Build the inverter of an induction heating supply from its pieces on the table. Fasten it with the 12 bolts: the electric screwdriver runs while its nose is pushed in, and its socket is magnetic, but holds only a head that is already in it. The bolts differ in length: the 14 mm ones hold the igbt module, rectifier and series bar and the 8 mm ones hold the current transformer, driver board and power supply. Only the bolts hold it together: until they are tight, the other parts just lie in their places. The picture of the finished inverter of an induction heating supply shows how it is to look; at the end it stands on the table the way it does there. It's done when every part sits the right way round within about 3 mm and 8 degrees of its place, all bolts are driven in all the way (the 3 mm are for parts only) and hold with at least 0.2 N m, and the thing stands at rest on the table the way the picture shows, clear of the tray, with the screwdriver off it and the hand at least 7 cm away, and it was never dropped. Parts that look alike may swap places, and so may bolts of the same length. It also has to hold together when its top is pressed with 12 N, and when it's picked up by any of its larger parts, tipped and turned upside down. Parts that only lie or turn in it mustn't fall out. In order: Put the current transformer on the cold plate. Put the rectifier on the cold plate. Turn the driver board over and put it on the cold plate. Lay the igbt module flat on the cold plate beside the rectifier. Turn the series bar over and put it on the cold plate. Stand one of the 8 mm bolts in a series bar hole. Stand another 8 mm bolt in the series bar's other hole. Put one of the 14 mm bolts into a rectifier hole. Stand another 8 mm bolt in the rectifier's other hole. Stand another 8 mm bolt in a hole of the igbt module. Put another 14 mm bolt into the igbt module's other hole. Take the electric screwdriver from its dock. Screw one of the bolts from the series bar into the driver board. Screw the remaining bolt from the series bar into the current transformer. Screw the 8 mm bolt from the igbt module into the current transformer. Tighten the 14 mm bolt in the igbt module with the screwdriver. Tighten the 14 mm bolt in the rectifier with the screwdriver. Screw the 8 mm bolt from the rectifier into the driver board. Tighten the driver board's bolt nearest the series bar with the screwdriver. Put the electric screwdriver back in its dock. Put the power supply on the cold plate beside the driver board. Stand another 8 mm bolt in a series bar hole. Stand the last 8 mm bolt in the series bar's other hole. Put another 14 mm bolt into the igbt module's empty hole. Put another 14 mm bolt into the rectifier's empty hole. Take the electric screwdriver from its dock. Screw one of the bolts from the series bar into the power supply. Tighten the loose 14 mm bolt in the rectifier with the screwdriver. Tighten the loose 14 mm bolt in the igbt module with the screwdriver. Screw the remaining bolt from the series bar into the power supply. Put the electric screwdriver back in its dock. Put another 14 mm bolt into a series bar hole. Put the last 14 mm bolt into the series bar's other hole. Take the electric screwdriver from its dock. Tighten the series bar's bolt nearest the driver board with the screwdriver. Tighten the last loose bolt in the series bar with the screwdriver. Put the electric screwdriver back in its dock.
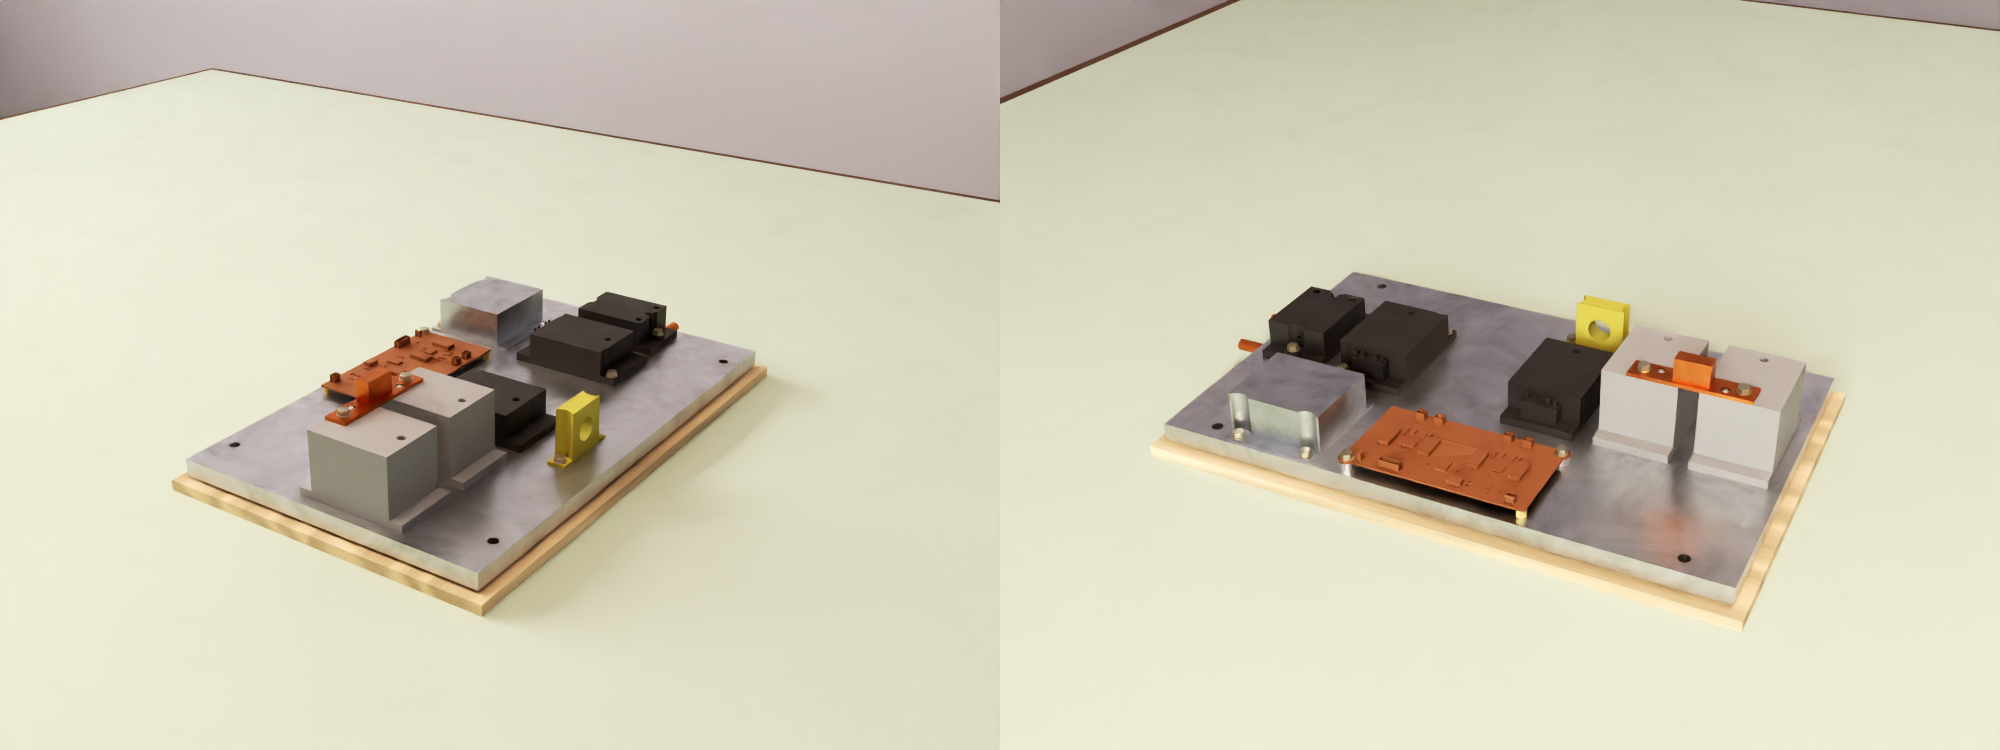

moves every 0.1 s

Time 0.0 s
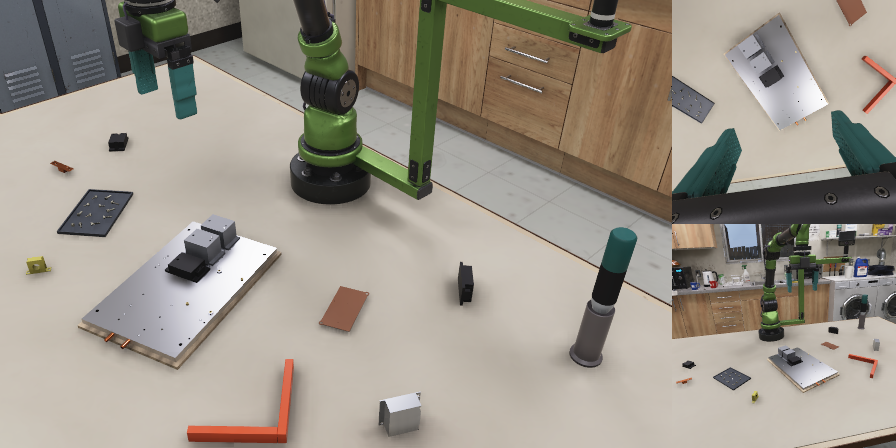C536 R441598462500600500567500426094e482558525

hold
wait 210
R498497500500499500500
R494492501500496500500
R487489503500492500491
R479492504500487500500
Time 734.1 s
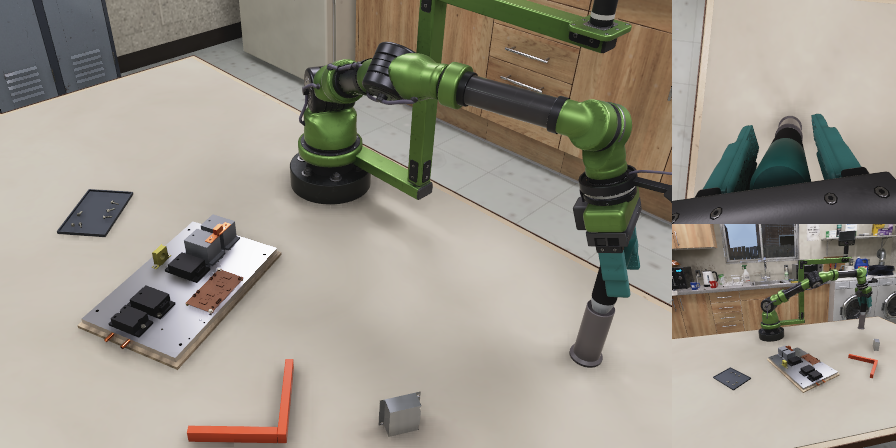C536 R598646422530593481449499414056e521596482

R490489506
R487484508
R485483509e483487503
R484481510
R481479510
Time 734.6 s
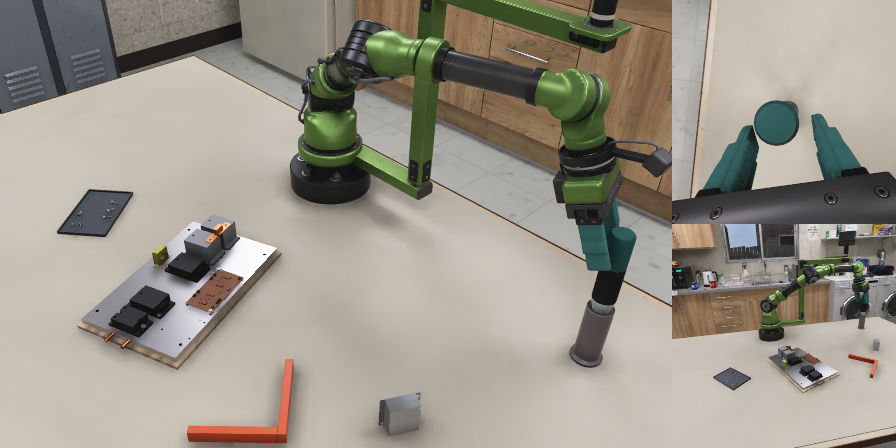C536 R590637426530593481449499414056e512589484

R477475510
R471472507501500501504
R463477494501501501500
R457486480501502500508
R453496471501504501500e480504495
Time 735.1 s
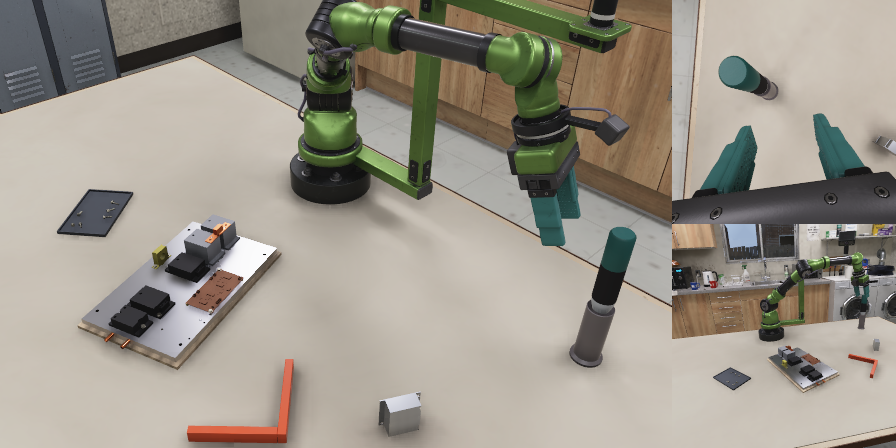C536 R571626423530594481447500415065e500581488

R453502470502506501508
R453508471503508502500
R453511471503510502503
R454514472503513502500
R454517473503515503500
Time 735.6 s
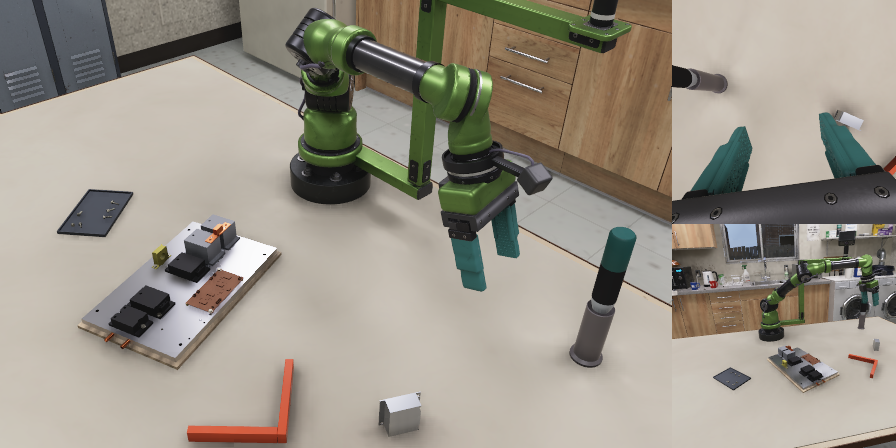C536 R549630409524595482434502425071e493585485

R457519475503516503500e495515490
R460521477504517503500
R466522481504518504500
R473523485504519504500
R478525488504519503500
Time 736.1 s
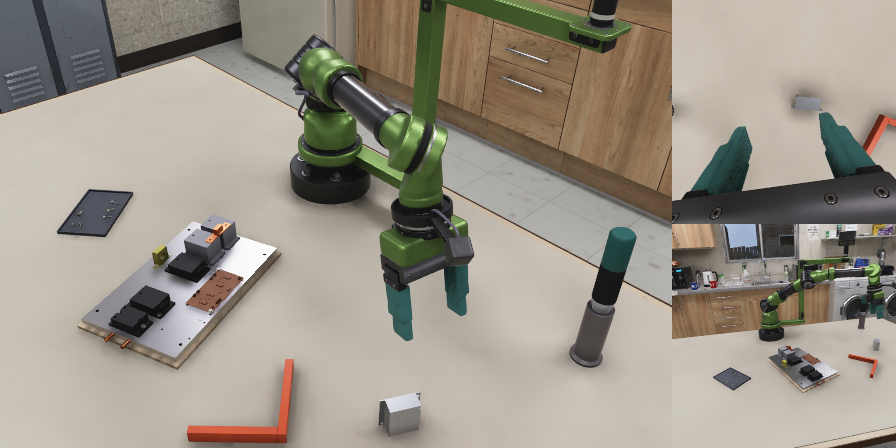C536 R528643397511598483412502453071e493593479

R480528490504518503500
R484534491504516503500
R489539492503513503500
R493535495502508502500
R497525497
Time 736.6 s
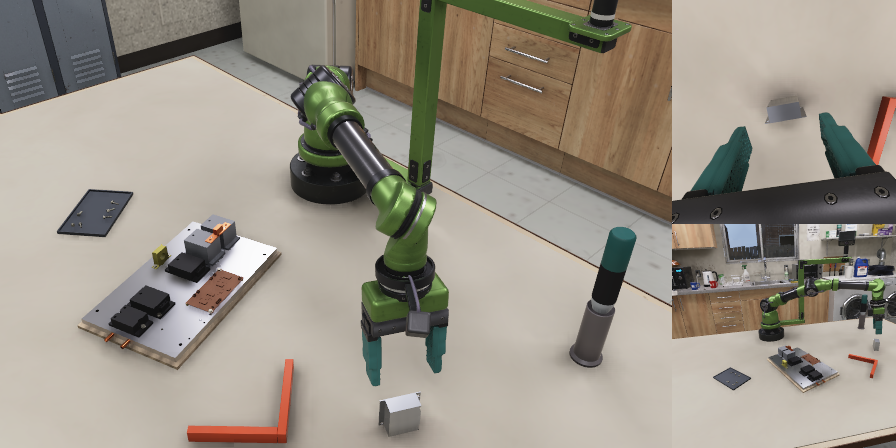C536 R521661393503599487403500475071e495603475

R500514498500501500500
hold
hold
hold
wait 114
R500499501500499500500
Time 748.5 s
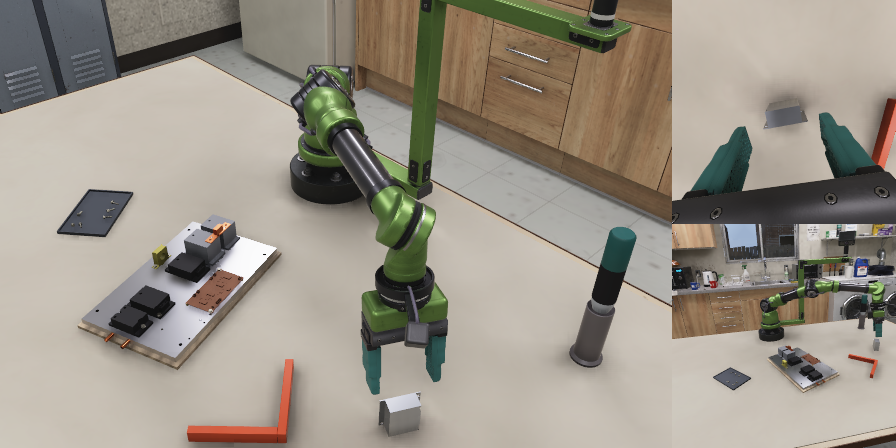C536 R521663393503599487403500475071e495604474

R500500502
R501508500e496505498
R501519498
R500522498
R500519498
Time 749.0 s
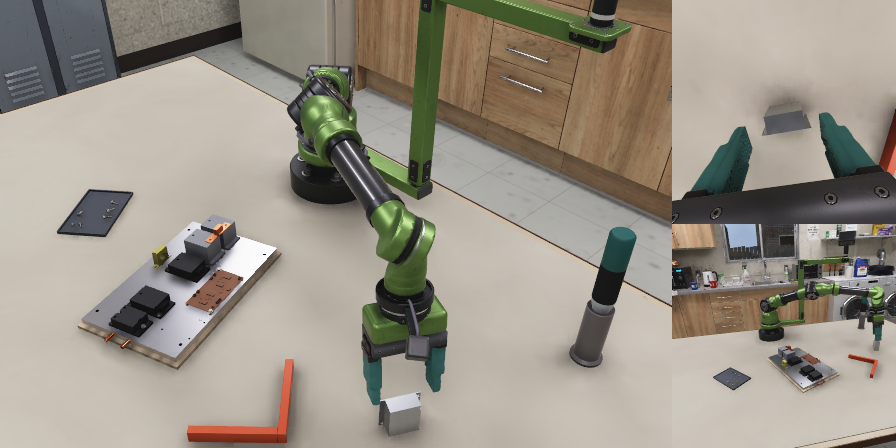C536 R522669393504599487403500474071e493607473

R500516499
R501514499
R500512500
R501510500
R500509499
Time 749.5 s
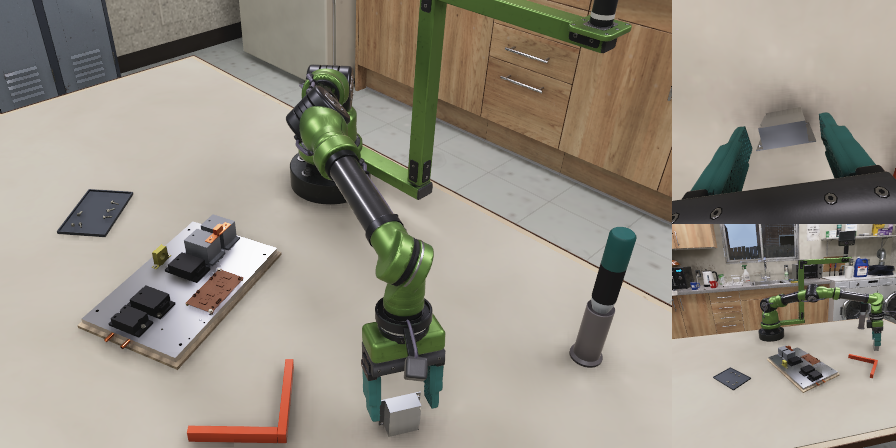C536 R522676392504599487403500474071e493610472

R501508499
R500505500
hold
hold
R500499500500500500460
R500500500500500500460
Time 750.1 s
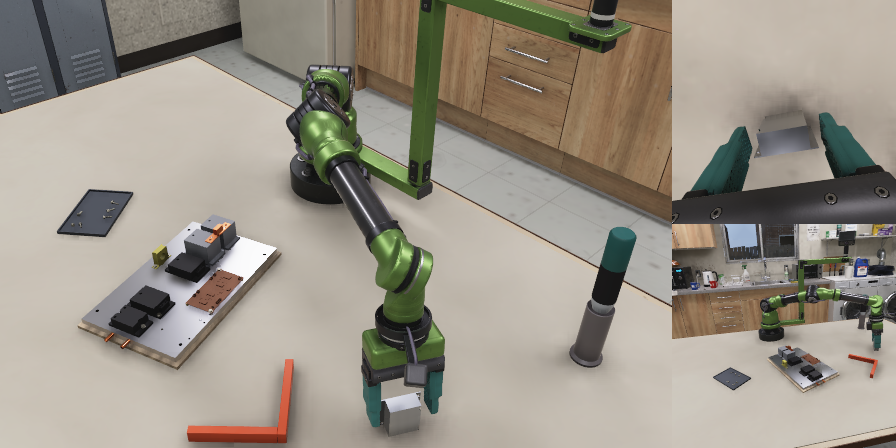C536 R522679392504599487403500474071e493611472

R500500500500500500460
hold
R500500500500500500460
R501500500500500500490
R501500500500500500490
R501500500500500500490
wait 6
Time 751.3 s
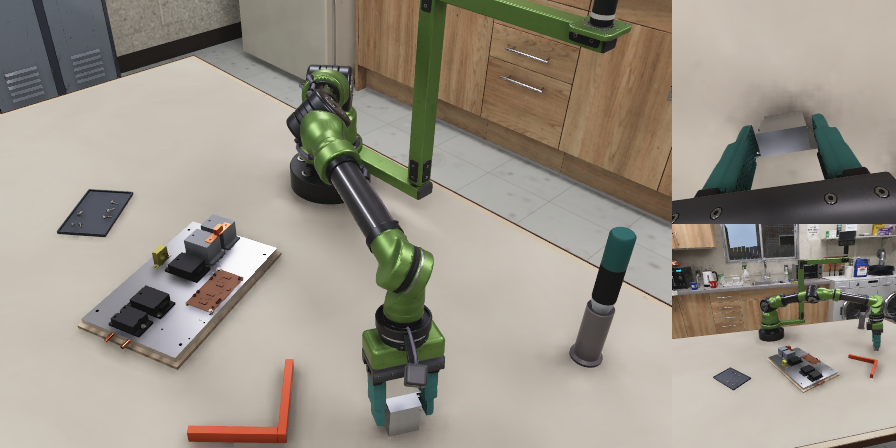C536 R522679392503599487403500474057e493611472

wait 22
R500493502500498500500
R499485505500496500500
R494482511500493500500
R492484521500488500500
R488488530500485500500e465472517
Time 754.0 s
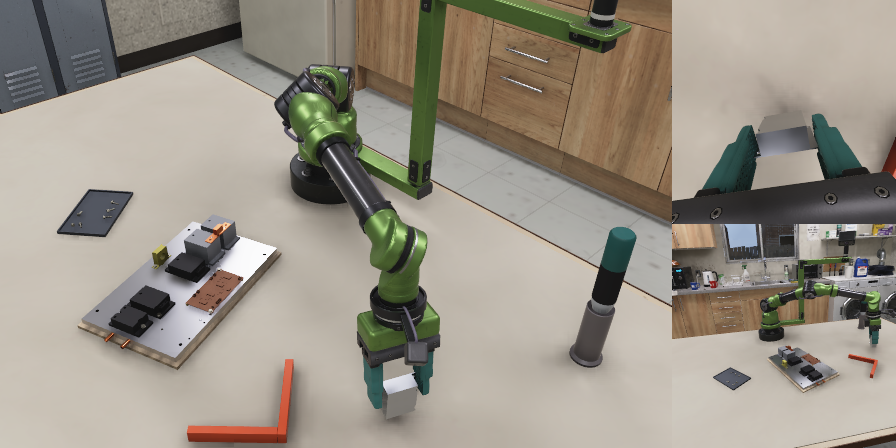C536 R520673397505599488407500464057e487603475

R487492536500484500500
R486496539500484500500
R487498540500484500500
R489501536501484500500
R491504528501485500500
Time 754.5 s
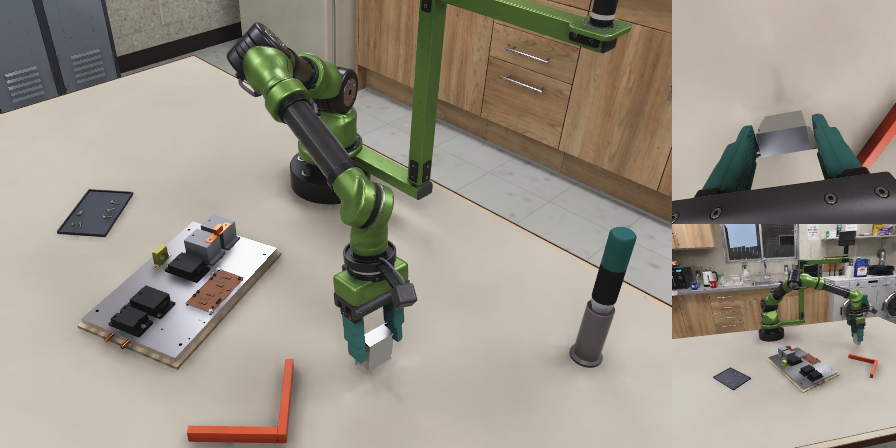C536 R513672417508599489422499438057e470590487

R494508518501490500500
R496511510500494500500e490504502
R499510504
R500508501
R500504500
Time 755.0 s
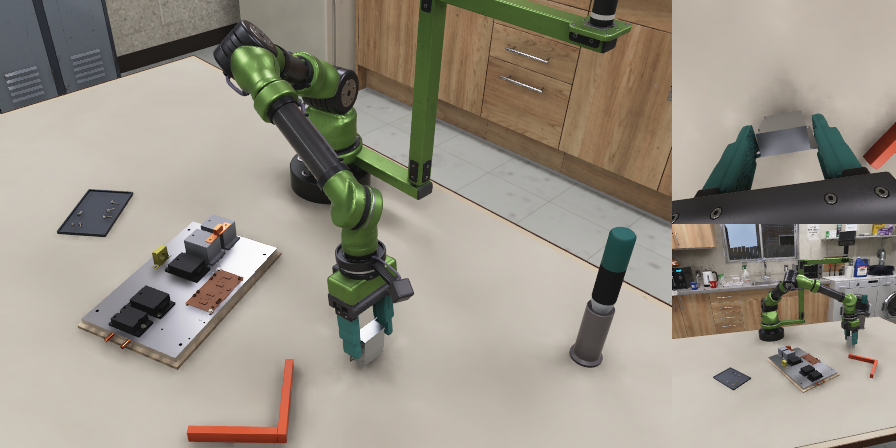C536 R512677423509599490429499430057e466591488

hold
R500499500
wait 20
R500501500
R499503500
R499503500
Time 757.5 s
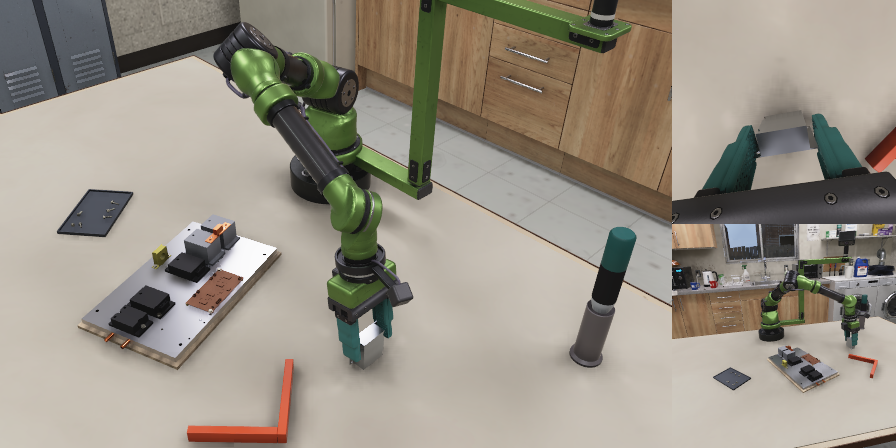C536 R511678423509599490429499430057e466591488

R500501500
hold
hold
hold
hold
hold
hold
hold
hold
hold
hold
R500500500
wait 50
R500501500500500500515
R500501500500500500507
hold
hold
